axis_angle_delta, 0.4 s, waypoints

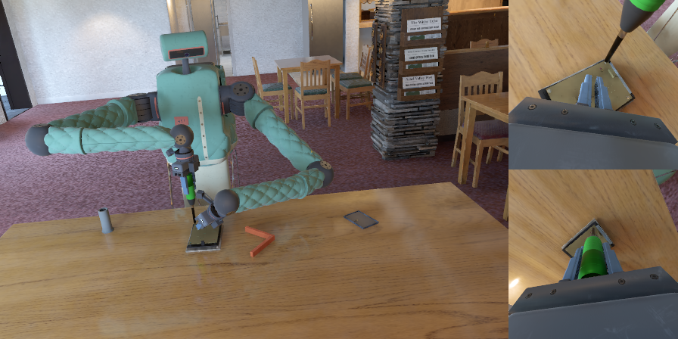R 595 11 183, 0 0 -100, -87 50 0, 35. L 657 41 57, -52 -54 -67, -72 70 0, 8. Base. Camera 2022 223 828, -92 2 -38, 6 100 -8

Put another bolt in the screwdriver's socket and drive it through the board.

right position: 0.1 0.0 -0.2; gripper: 0.0
left position: 0.0 0.0 0.0; gripper: 0.9
base: 0.0 0.0 0.0
